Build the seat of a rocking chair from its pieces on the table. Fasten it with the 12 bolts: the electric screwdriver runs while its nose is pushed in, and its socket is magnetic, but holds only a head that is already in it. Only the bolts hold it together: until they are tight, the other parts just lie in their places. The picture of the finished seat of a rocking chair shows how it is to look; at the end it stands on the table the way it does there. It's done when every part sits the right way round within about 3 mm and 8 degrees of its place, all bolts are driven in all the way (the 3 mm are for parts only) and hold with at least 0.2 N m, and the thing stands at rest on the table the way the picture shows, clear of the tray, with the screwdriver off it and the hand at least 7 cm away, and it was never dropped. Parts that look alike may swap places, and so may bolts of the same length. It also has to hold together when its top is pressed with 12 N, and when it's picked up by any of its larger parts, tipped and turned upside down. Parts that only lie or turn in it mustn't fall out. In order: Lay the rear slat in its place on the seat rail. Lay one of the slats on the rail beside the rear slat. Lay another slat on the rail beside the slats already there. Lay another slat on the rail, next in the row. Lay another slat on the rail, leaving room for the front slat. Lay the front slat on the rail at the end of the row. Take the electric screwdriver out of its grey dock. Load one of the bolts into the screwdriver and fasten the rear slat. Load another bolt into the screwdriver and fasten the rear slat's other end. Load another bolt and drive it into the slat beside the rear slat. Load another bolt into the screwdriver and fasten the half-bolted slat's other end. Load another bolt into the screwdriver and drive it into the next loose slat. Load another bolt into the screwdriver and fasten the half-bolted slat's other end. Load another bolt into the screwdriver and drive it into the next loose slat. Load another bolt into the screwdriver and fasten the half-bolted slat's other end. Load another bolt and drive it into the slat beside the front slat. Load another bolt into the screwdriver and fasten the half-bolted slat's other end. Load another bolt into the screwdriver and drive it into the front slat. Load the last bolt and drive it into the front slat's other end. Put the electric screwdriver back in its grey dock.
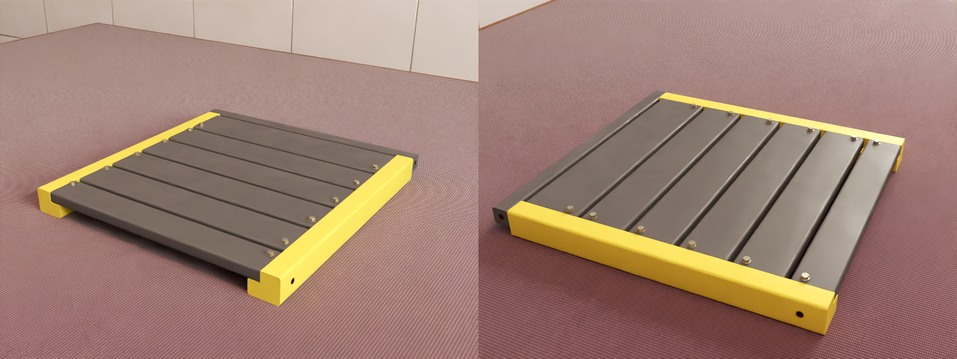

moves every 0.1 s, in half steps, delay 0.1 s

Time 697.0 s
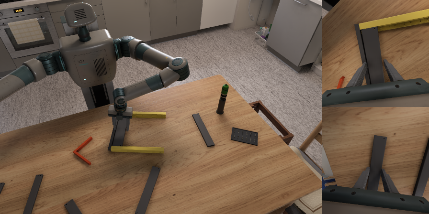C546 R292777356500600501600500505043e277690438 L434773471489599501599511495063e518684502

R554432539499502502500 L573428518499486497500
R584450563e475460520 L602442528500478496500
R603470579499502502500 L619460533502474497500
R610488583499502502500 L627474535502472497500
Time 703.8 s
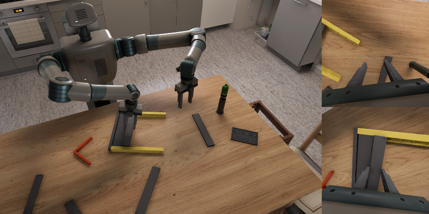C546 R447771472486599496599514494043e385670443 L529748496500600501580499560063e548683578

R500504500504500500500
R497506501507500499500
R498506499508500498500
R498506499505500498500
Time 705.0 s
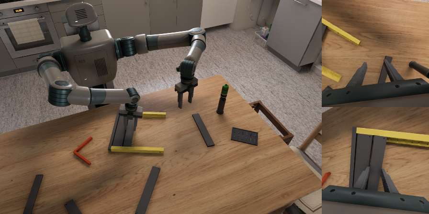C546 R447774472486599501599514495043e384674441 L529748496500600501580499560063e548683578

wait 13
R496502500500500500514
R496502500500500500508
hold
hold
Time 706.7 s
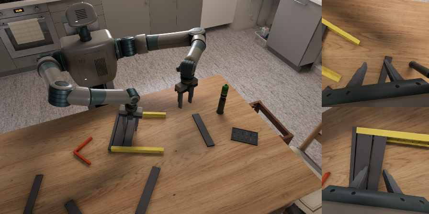C546 R447775472486599501599514496051e384674441 L529748496500600501580499560063e548683578

hold
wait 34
R499494502
R503476502
R508456502
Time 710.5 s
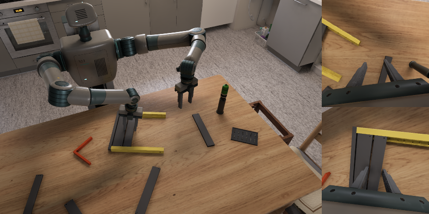C546 R447773472486599501599514495051e384674441 L529748496500600501580499560063e548683578

R510442503
R507442504
R503458504
R499478502
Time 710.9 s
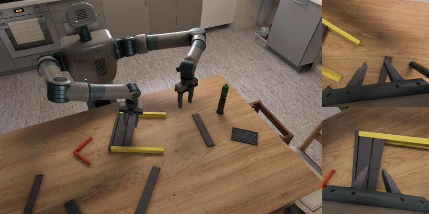C546 R449764472486599501599514495051e384669442 L529748496500600501580499560063e548683578

hold
hold
hold
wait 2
B505499505
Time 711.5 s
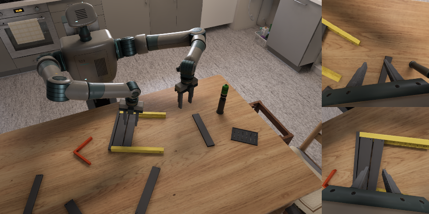C546 R449764472486599501599514495051e384668442 L529748496500600501580499560063e548683578

B516498518
B529497532
B539497542
B545497547
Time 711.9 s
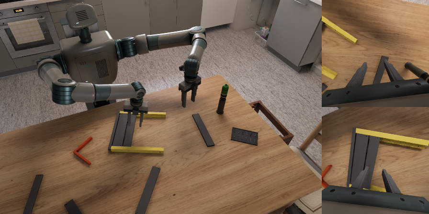C546 R461764468486599500599514504051e398669432 L538748499500600501574499567063e550683582

B544496547
B537497540
B525498529
B512499514
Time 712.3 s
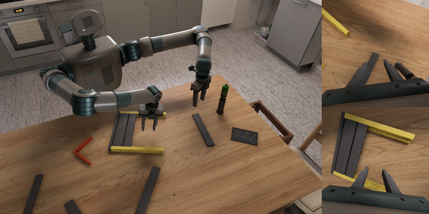C546 R478764462486599498598514516051e420668420 L551749502500600501566499575063e553683588

hold
hold
R499498499500500500500
R500502497 L500500497
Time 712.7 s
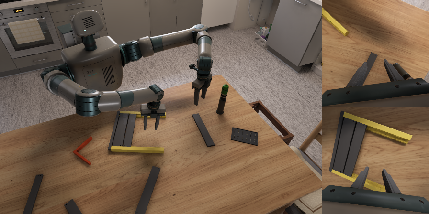C546 R478763463486599498598514517051e421668420 L551748504500600500565500576063e553683588

hold
hold
hold
hold
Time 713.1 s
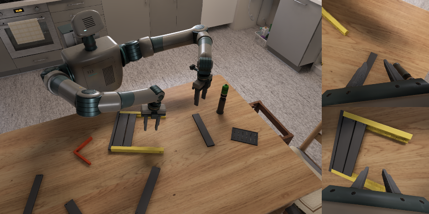C546 R478764463486599498598514517051e421668420 L551748503500600501565499576063e553683588

hold
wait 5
R499498499500500500518 L497498500500500500506
R498498485500502500500 L498498496500488500500
R499498462500506497500 L499500489500474500500
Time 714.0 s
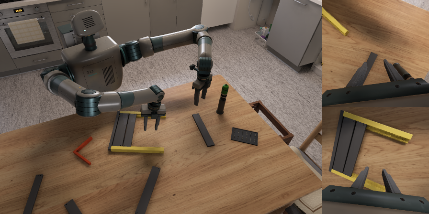C546 R478764463486599498598514517069e421668419 L551748503500600501565500576069e553683587

R499496429498512496500 L502502483500456500500
R497496401500516494500 L502506477500440500500
R496494384500520494500 L501510474500428500500
R494492377500520494500 L501512472499424499500
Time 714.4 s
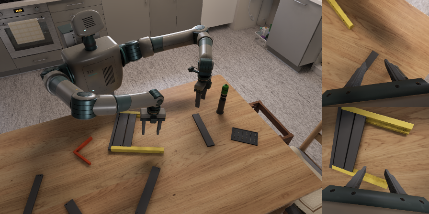C546 R479763450488599499599512509069e413669413 L552749500500600501542499591069e553683584

R496492376498520493500 L501510472499422499500e504492469
R498492375498520493500 L501508472500422500500
R499490378498520493500 L501506472500422500500
R499490378498520493500 L501508469500422500500
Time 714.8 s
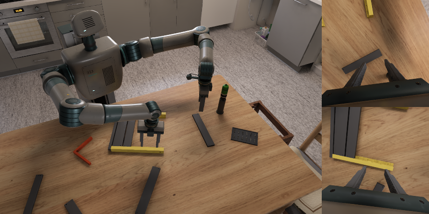C546 R478762428491600500600509497069e404671406 L552751495500600501496499600069e554682579

R497488377498520493500 L501510472499422499500
R497484374498520493500 L501508472499422499500e504492466
R500484374498520493500 L501508472500422500500
R500488374498520493500 L503508470500424500500
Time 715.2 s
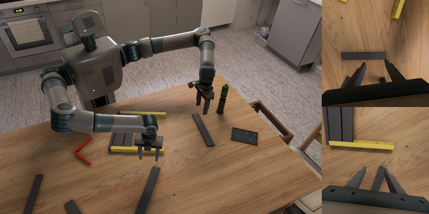C546 R479760407495600501599505485069e398673402 L553753490500600501451499587069e555681574

R501496378498520493500 L503508470500424500500
R500498380497520495500 L504508471499422499500
R500512406497516495500 L504506471499422499500e499494465
R497528441 L505508470499422499500
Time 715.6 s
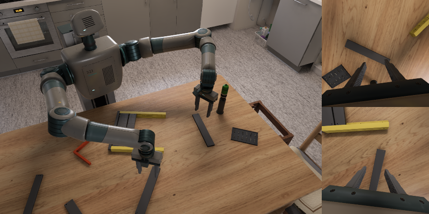C546 R479760385499600501596502473069e397677401 L554755484500600501417499555069e555680569

R497530473 L505508470500422500500
L504506469500422500500
L501514472500424500500
L501520472500424497500
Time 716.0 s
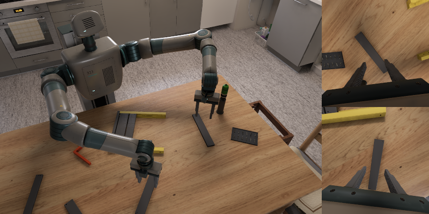C546 R479764380500600500596500471069e397681400 L555757479499600501401499511069e555680563

R497498500 L499530477500438497500
L498540485500454500500e501508474
L497532492500474500500
L497518497
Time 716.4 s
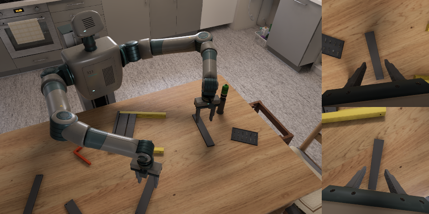C546 R479764380500600500596500471069e397680400 L555763475499600501403500476069e555681559

L497504500
hold
hold
hold
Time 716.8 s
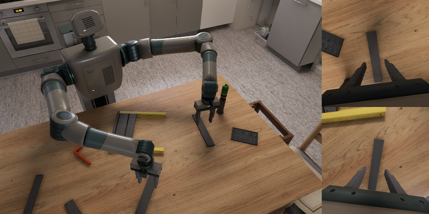C546 R479764380500600500596500471069e397680400 L556764475500600501404500473069e555681559

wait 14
R499504501
R499522501
R499544499
R497562497
R498566496
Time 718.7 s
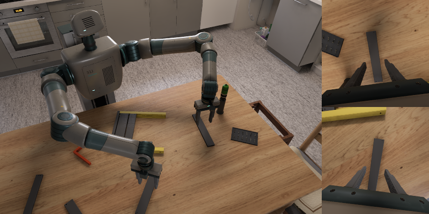C546 R479769380500600500596500471069e398684400 L556764475500600501404500473069e555681559

R499556499
R499540501
hold
hold
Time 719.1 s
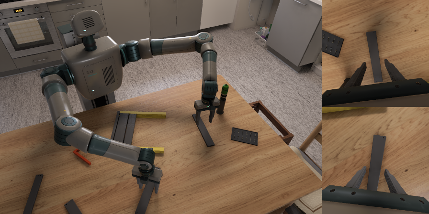C546 R479779379500600500596500471069e399689400 L556764475500600501404500474069e555681559

R499500501
R499500501500500500460
R499498501500500500460
R496498502500500500460
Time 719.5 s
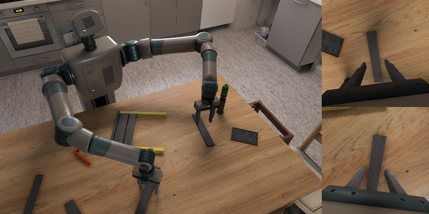C546 R480779380500600500596500471046e400689400 L555764475500600501404500474069e555681559

R497498500500500500490
R497498500500500500490
R497498500500500500490
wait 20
R497486503
R497464503
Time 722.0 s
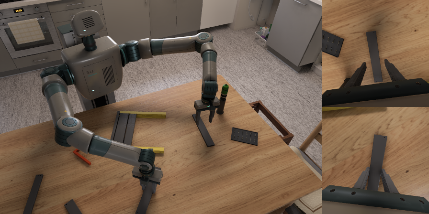C546 R480779380500600500596500471043e399689400 L556764475500600501404500474069e555681559

R494442522500498500500
R490430550500496503500
R484440585500494503500e487444502
R477460610500492506500
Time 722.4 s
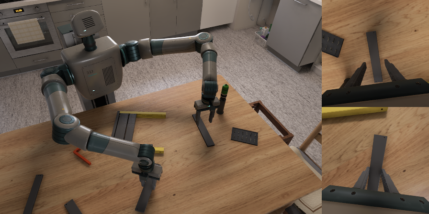C546 R479770385499600500596501472043e397681400 L555764475500600501404500474069e555681559

R472478625500490506500
R468484629500490506500
R466486628502490507500
R465488627500490508500
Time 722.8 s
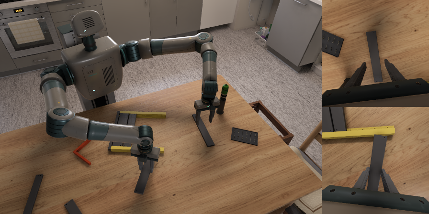C546 R475766405496600498597503477043e395673401 L556764475500600501404500473069e555681559

R465490627500490508500
R464492628499490507500
R465490627500490506500e530472524
R466490628500490506500
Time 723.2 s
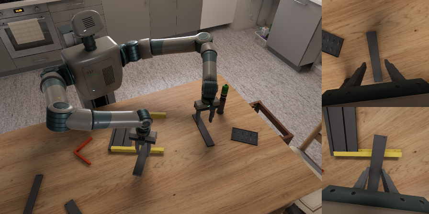C546 R469765427492600497598507483043e399668404 L556764475500600501404500473069e555681559

R471486629502490507500
R471486635502490507500
R474486635500490508500
R472488631499490507500
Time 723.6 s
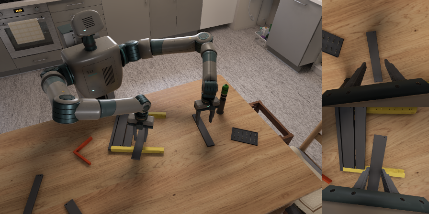C546 R464763450489599497599511489043e407663410 L556764475500600501404500474069e555681558

R475504612500490506500
R481532582
R486548549500496503500
R490546523
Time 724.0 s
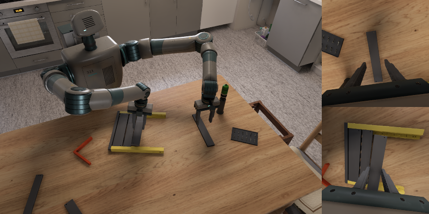C546 R461765467486599495599514494043e416664417 L556764475500600501404500473069e555681558

R494530510
R496514504
hold
hold
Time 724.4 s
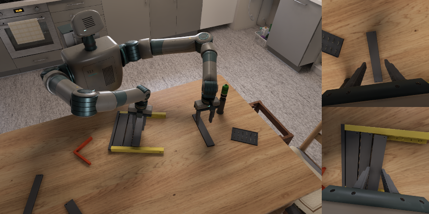C546 R460771469485599495599514494043e418666417 L555764475500600501404500474069e555681558

hold
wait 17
R497498503501500499500
R495498506
R495500509
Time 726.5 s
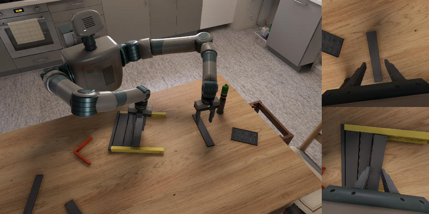C546 R460771470486599495599514495043e417666417 L556764475500600501404500474069e555681558

R496500510
R496502510
R498502506503500500500
R497502503
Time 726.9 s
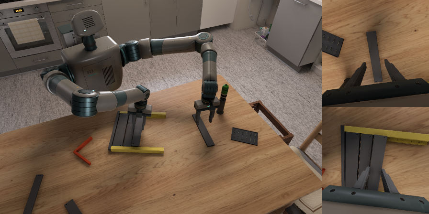C546 R460771471486599496599514495043e418667418 L556764475500600501404500474069e555681558

R497502500506500500500
R497502500506500500500
R496506502507500498500
R496508502507500498500
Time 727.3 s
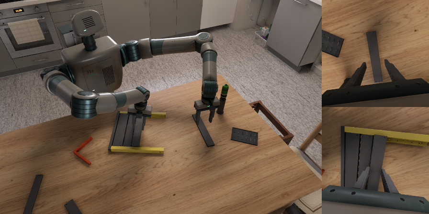C546 R459772471486599499599514495043e417669416 L555764475500600501404500474069e555681558

R496508502
R497508500
R499508501
R499508501
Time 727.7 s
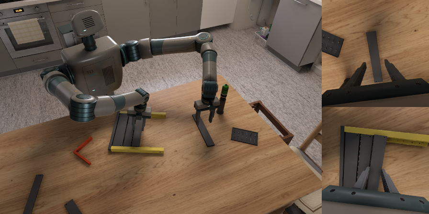C546 R459774471486599501599514495043e416670415 L555764475500600501404500474069e555681558

hold
hold
hold
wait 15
R496502502503500500514
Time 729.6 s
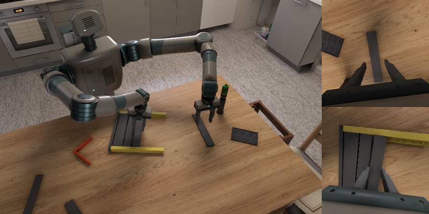C546 R459775471486599500599514495043e417670415 L555764475500600501404500474069e555681558

R496502502503500500508
hold
hold
R500502500
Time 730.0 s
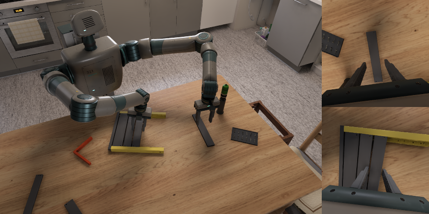C546 R459775471486599501599514496052e416671415 L555764475500600501404500473069e555681558

hold
hold
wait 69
L497504500
L499524501
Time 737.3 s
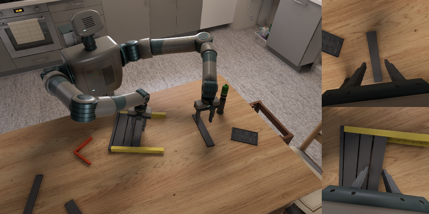C546 R459775471485599501599515496052e416671415 L555764475500600501404500474069e555681558

L499544501499500499500
L501558501
L501562501
L501556501
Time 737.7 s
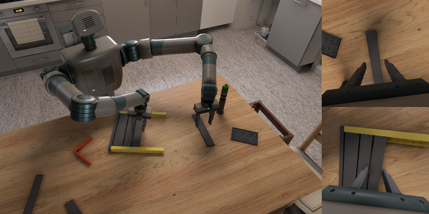C546 R459775471485599501599515496052e416671415 L556772475500600500404500473069e556685558

L500542500
L500524500
hold
hold
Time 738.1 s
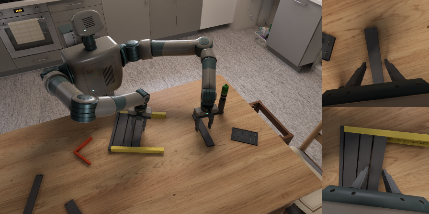C546 R459775471485599501599515496052e416671415 L556779475500600500404500474069e556688557

L497496500500500500460
L497496500500500500460
L497496500500500500460
L499498501500500500490
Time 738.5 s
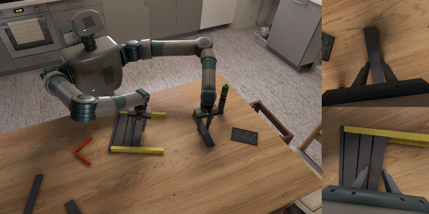C546 R459775471485599501599515496052e416671415 L556779475500600500404500474043e556688557

L499496501500500500490
L499496501500500500490
hold
hold
hold
hold
hold
hold
hold
hold
L497498500
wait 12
R500494500 L497488500
R504472498 L497466500
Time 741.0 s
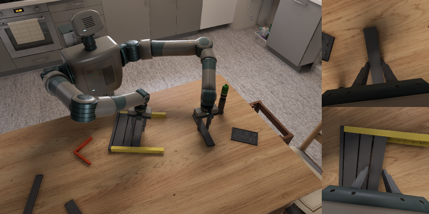C546 R459775471485599501599515496052e416671415 L556780475500600500404500474043e556688557

R499450486500498497518 L483444498500502500500
R486438455500492497500 L452430497499506501500e496468502
R466442424500486497500e424464459 L416436495497510503500
R447460400501482496500 L388454494498512506500
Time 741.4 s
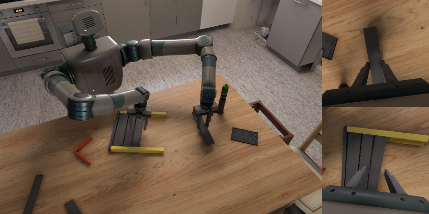C546 R459767467487599501599513498069e409665411 L552771475500600499403499475043e555683558

R440476387501480496500 L371474492498514506500
R438486386501478496500 L363486491499514507500
R439488385501478499500 L363488488498514509500
R441488383500478497500 L362488487498514509500e494490449
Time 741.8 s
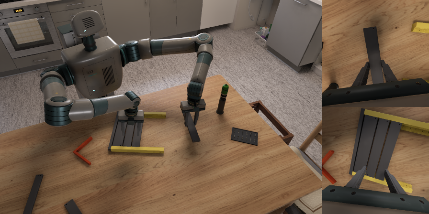C546 R449763448489599501599511511069e389664401 L530766473497600498401496483043e555681554

R441492380500478497500 L360486488496516507500
R439494379500478497500 L359486493496516507500
R438496378500478497500e391514472 L358486494496516507500e486488431
R435496381500478497500 L359488493498514509500
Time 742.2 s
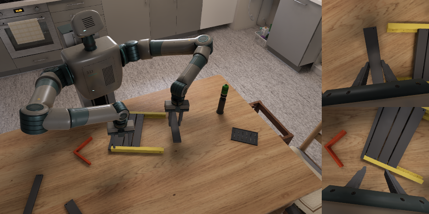C546 R439761427491600500597509524069e369667394 L507764471493600497401492492043e553679544

R436496382500478497500 L359488493498514509500
R436496382500478497500 L361486491498514509500e472486408
R438496380500478497500 L372496493496514507500
R438496383500478494500 L401520497498512506500
